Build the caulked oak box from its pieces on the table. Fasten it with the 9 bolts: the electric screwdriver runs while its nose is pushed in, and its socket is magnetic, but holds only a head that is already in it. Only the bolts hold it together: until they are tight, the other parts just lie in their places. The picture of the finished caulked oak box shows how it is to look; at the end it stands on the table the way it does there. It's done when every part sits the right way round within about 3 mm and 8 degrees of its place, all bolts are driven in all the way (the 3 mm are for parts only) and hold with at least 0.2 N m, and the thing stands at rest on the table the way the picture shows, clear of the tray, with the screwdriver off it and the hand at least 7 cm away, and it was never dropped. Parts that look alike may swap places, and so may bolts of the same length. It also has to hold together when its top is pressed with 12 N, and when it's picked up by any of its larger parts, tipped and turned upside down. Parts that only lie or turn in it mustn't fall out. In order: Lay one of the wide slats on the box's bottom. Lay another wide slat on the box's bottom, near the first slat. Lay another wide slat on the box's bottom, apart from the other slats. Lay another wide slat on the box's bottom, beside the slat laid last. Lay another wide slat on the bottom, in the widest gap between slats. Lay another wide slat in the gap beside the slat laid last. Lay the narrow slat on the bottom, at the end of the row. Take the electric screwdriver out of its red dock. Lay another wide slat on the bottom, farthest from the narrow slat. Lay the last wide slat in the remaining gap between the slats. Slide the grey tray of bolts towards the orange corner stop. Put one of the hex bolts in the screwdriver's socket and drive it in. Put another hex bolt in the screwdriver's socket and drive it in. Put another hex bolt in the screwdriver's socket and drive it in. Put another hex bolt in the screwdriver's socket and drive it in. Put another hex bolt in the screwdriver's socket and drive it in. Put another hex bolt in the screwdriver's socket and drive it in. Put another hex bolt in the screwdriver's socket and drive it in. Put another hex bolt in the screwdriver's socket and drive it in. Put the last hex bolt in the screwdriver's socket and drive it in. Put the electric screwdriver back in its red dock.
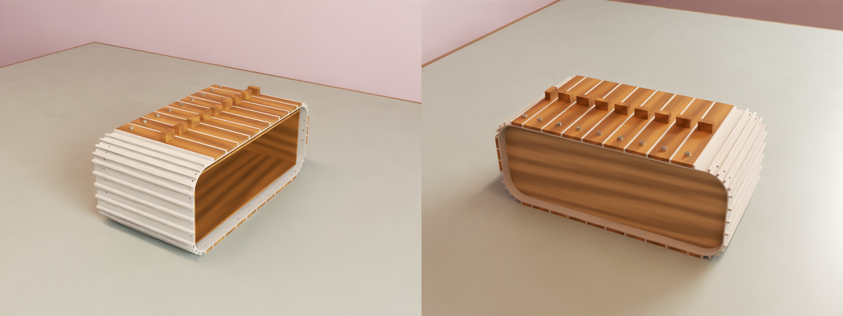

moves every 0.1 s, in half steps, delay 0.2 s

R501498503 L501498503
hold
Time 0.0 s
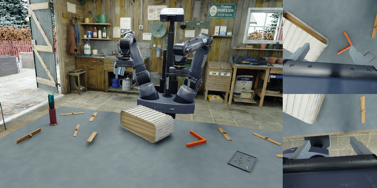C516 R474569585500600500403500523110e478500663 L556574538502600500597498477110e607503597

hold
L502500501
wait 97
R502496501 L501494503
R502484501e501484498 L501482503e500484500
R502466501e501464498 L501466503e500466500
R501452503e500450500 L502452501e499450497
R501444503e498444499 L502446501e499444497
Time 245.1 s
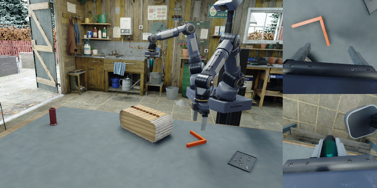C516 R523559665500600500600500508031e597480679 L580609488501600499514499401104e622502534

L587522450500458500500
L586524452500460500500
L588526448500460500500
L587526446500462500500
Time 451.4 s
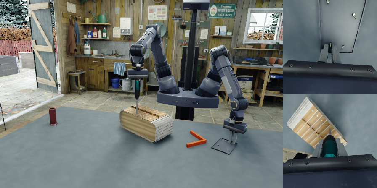C516 R496575525500600497401500486031e520490598 L633640502499600502427498568009e614520547

R501508503
R501508503e507504490
hold
R499506502
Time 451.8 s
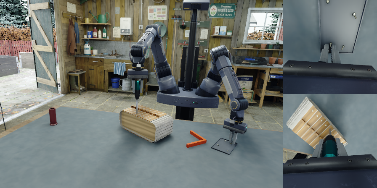C516 R496576526500600497401499486031e520490598 L633641502498600501427498568002e615520547

R499506502
hold
R500506500
hold
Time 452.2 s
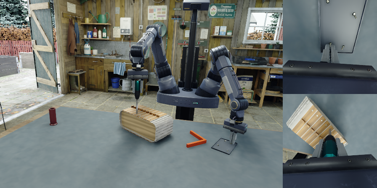C516 R496576526500600497401500486031e521490597 L633641502498600501427498568002e615520547

hold
R499506502
hold
hold
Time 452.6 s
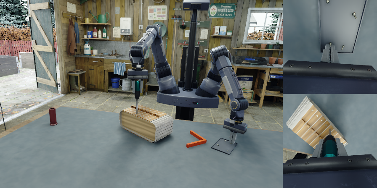C516 R496576525500600498401500486031e521490597 L633641502498600501427498568002e615520547

R501506503
hold
R501508503
hold
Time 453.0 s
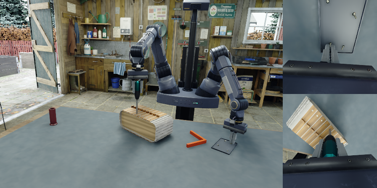C516 R496576526500600498401500486031e521490597 L633641502498600501427498568002e615520547

hold
hold
hold
hold
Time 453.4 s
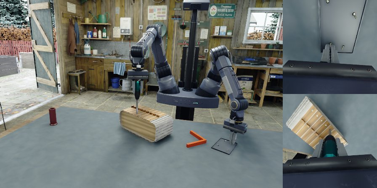C516 R496577526500600497401500486031e521490597 L633641502498600501427498568002e615520547

R500506500
hold
R499506502
hold
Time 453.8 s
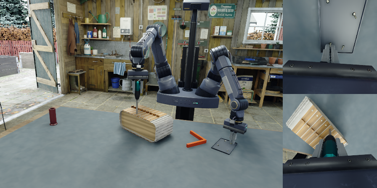C516 R496577525500600497401500486031e521490597 L633641502498600501427498568002e615520547

R501508503
hold
hold
R499506502
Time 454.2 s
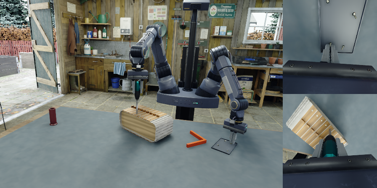C516 R496577526500600497401500486031e521490597 L633641502498600501427498568002e615520547

hold
hold
hold
hold
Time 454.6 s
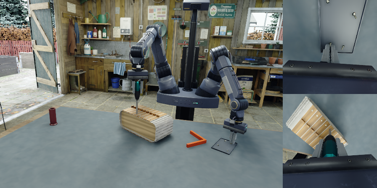C516 R496577526500600497401500486031e521490597 L633641502498600501427498568002e615520547

hold
hold
hold
hold
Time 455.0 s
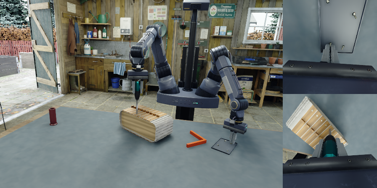C516 R496577526500600497401500486031e521490597 L633641502498600501427498568002e615520547

hold
hold
hold
hold
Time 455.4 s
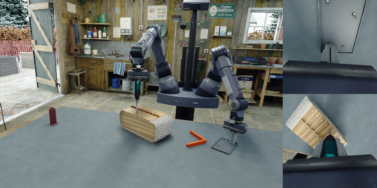C516 R496577526500600497401500486031e521490597 L633641502498600501427498568002e615520547

hold
hold
hold
hold
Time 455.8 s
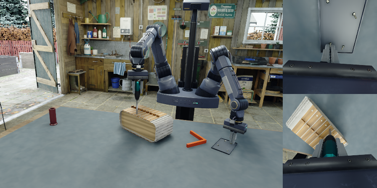C516 R496577526500600497401500486031e521490597 L633641502498600501427498568002e615520547

hold
hold
hold
hold
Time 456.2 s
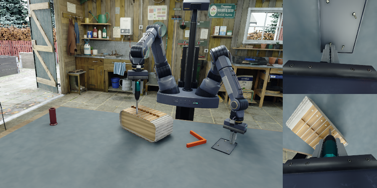C516 R496577525500600497401500486031e521490597 L633641502498600501427498568002e615520547

hold
R499506502 L500498500
R499508502 L500494500
L500486500
L501476503
L494466504500502500500
L473454505498506499500
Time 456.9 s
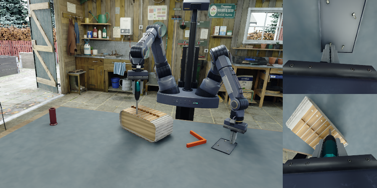C516 R496577525500600497401500486031e520490597 L633639501498600501427498568002e615520547

L448448507497512501500
L425456509495520506500
L409466511490526513500
L402472512484530521500
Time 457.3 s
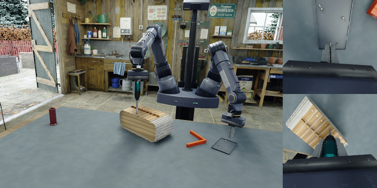C516 R496577525500600497401500486031e520490597 L627631502498600500430499572002e612513553

L403476510480530528500
L407478510479532536500
L411482511480530544500
L412480510479530550500
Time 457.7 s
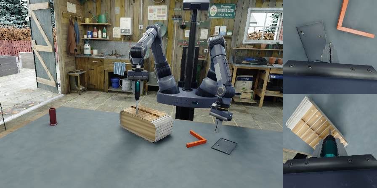C516 R496577526500600497401500486031e520490597 L607625504483598491447499585002e614505559

L416478509480528552500
L419476509481526555500
L422474512483524556500
L424470511486522559500
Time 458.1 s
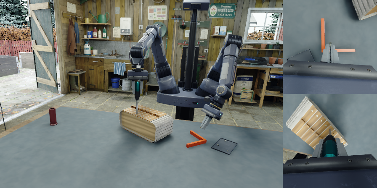C516 R496577525500600497401500486031e520490597 L587621506448584485468498595002e639505552

L424468511489522561500
L427468510492520560500
L431468512494518557500
L438472511494514550500e509594471
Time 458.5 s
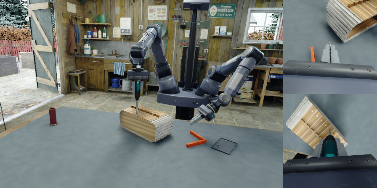C516 R496577525500600497401500486031e520490597 L570615508416554489486499599002e663524542

L450478508496510538500
L463486505499506522500
L477492502
hold
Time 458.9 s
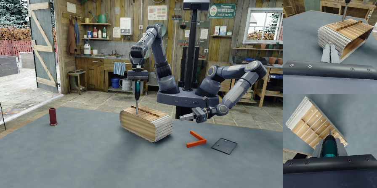C516 R496577525500600497401500486031e520490597 L556609510402521497497500600002e667542536

L499498502
hold
hold
hold
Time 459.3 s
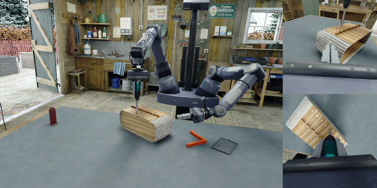C516 R496577525500600497401500486031e520490597 L554608510402518499498500600002e665544536

R499502502
R501498503
R501498503
hold
R498506504
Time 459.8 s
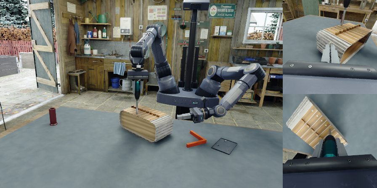C516 R496577525500600497401500486031e521490597 L554608510402518499498499600002e665544536

R500510504
R501510503500500500500
hold
hold
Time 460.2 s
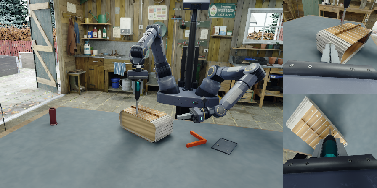C516 R496577526500600497401499485031e520490597 L554608510402518499498500600002e665544536

hold
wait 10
R501504503
R502496501
R507494499501500507500
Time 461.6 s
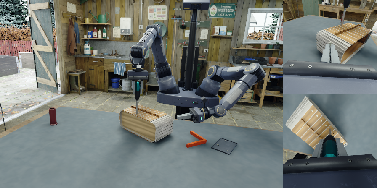C516 R496577525500600497401499486031e521490597 L554608510402518499498499600002e665544536

R520498496503500517500
R528500491506500525500
R533502491509500528500
R533504491509500528500
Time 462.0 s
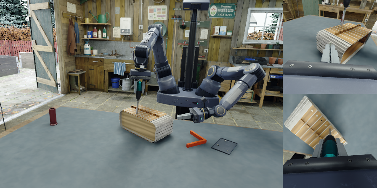C516 R499576525491600500401491486031e523490596 L553608510402518499498499600002e665544536

R535506492508500530500
R534508494506500529500
R531508495507498528500
R524502496506498520500
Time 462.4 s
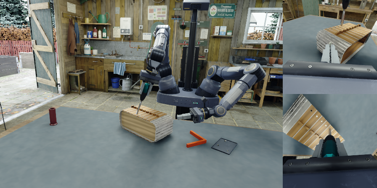C516 R506578522469595507406470485031e535491590 L554608510402518499498499600002e665544536

R514490498504500511500
R519474498 L499498502
R532458493498500495500
R557452487495500487500
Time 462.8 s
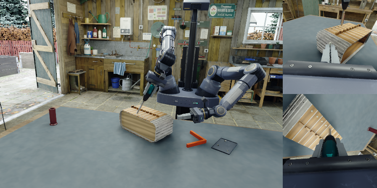C516 R511577521457590511410459483031e544492587 L554608510402518499498499600002e665544536

R578456479493502477500
R589466475493502472500
R592472472491500467500
R594476473489500466500
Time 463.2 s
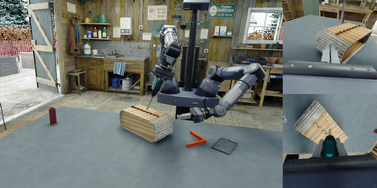C516 R524569517468595507406470485030e544491589 L554608510402518499498499600002e665544536

R593478475488500468500
R588486477491498472500
R575496480492498479500
R552506487495500487500
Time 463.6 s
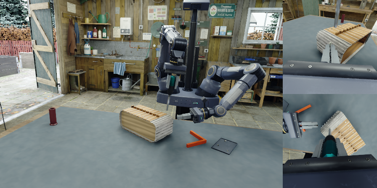C516 R544564511492600500401492486031e544491589 L554608510402518499498499600002e665544536

R529512494
R510512498499500497500
hold
hold
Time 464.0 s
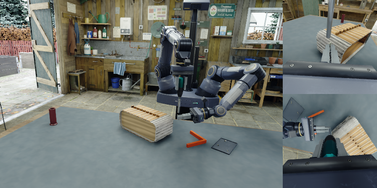C516 R554566508500600498401500486031e545492587 L554608510402518499498499600002e665544536

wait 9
R499498502 L500498500498500499500
L504494495487500500500
R499498502 L507488490474500499500
R499498502 L507484490471500500500
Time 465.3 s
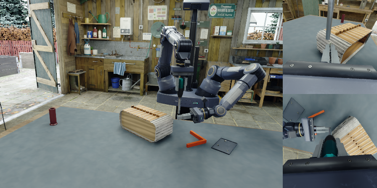C516 R554567508500600498401500486031e545492587 L554608510402518498498500600002e665544536

L501484494476500500500
L498488499487500499500
L499488502496500500500
L500490500
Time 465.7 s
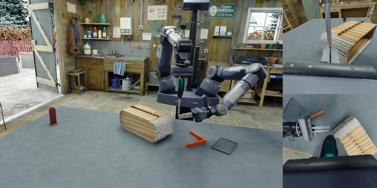C516 R554567508500600498401500486031e545493587 L555605508402518495498518598002e668544536

L499492497
L498492499502500501500
R500502504502496501500 L497494501504500502500
R498502504502480501500 L499496502513500501500
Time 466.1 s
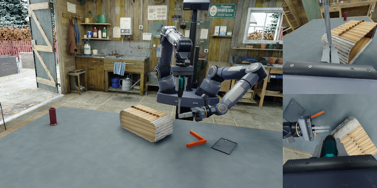C516 R554566508501600497401500486031e545492587 L555604507402518495498520598002e668543537

R500504504502460501500 L500496504523500502500
R498502504502440501500 L499496506525500503500
R498502504500424500500 L498496508521500503500
R498502504500414500500 L499496506513500501500
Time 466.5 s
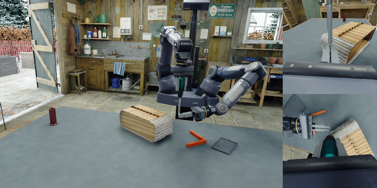C516 R554566508501600497404500471031e544493587 L555604507402519497499510599002e666541537

R498502504500410500500e486508491 L500496504506500501500
R498502504500410500500
R499502502500412500500
R499500502499422502500 L499496502
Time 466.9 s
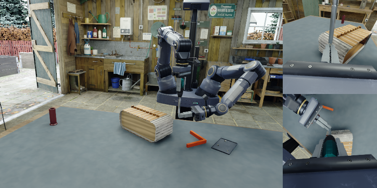C516 R555566508502600498437500422031e540494586 L554604508402518499498500600001e665540536

R498500504499446502500
R498500504500500500500 L498498504
R498500504500554500500
R499500502500586500500
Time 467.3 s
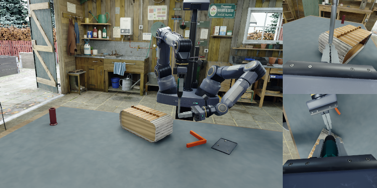C516 R555566508502600499486500401031e537495585 L554604508402518499499499600002e665540536

R501500503500596500500
R501500503500596500500
R501498503500598500500
R499498502500590500500
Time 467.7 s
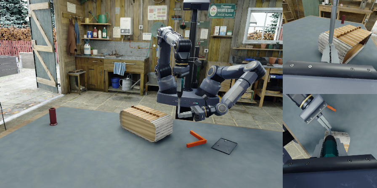C516 R554567508502600498438500422031e540494586 L554604508402518499499499600002e665541536

R499498502500580500500
R499498502500550500500 L501498503
L501496503
hold
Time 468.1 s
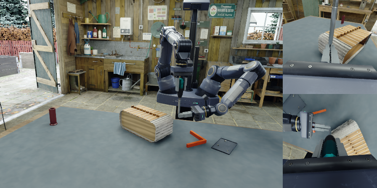C516 R554567508501600498403500478031e544493586 L554604508402518499499500600001e665541536

R498496504499500502500
hold
R499498502
hold
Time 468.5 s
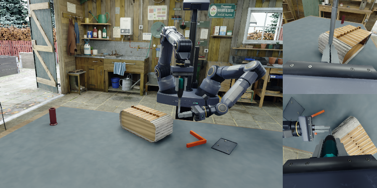C516 R554567508500600498401500486031e545493587 L554604508402518499499499600001e665540536

hold
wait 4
L499498502500500500514
L499498502500500500508
hold
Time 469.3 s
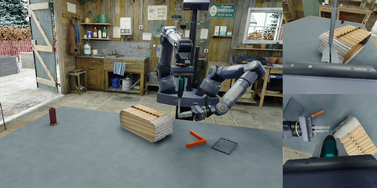C516 R554567508500600498401500486031e545493586 L554604508402518499499499600001e665540536

hold
hold
hold
hold
L505500503
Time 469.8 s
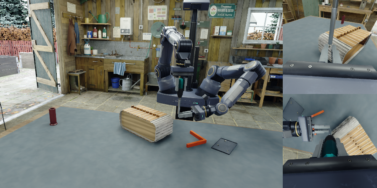C516 R554567508500600498401499486031e545493586 L554604508402518499499499600008e665540536

L512502503
R496490505 L520502505
R490480507 L529502505
R472472513498500499500 L540504503501498489500
R448472522496500498500 L548506500501496474500
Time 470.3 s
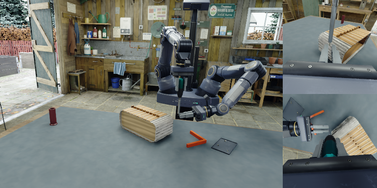C516 R554566508500600498401500485031e545493587 L557604509402518499499499600008e667540537

R426476532496500498500 L548514500501494454500
R412484536496500500500 L544520501504492440500
R407494538494500499500e464480540 L542524500505490432500
R409500539494500499500 L544524501508490431500
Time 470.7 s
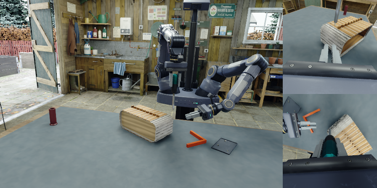C516 R544561512501600496401500485031e539489592 L567606508407536496496499600008e667528541

R411504540494500499500 L551520499508488431500
R413506539494500499500 L555518501510484432500
R413508541494500499500 L562520500512480431500
R414510542494500499500 L564520499513478433500
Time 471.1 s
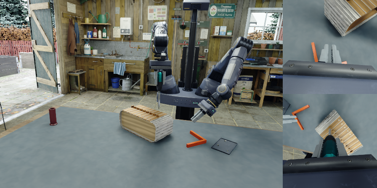C516 R524562520501600491401500485031e530485602 L577612508435576494487498599008e645505551

R415512540494500499500 L575522500514472441500
R419516537496500500500 L586524500516466448500
R427518534496502500500 L595528500513462462500
R439518531 L595530500511460476500
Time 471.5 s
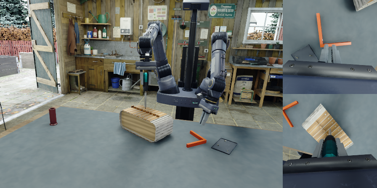C516 R503565529502599486401500485031e521484611 L594617508483598496466498594008e611502564

R459516523497500501500 L600536503508458488500
R479512512 L597538501503460495500
R493506506 L588540501501466498500
L572540501501474498500
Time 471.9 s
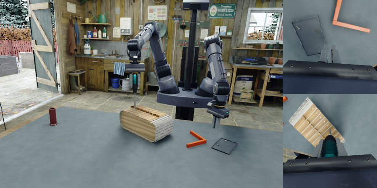C516 R491569534502599484401500486031e518484612 L611623508498600501442498582008e609506561

L548534500500484500500
L524524500
L510514502
hold
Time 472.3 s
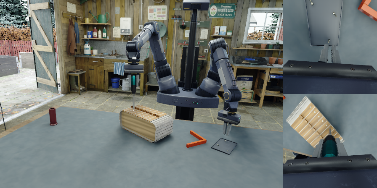C516 R490570534502599484401500486031e518484612 L626631508499600501427498569008e614510554

hold
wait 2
R501498503
hold
hold
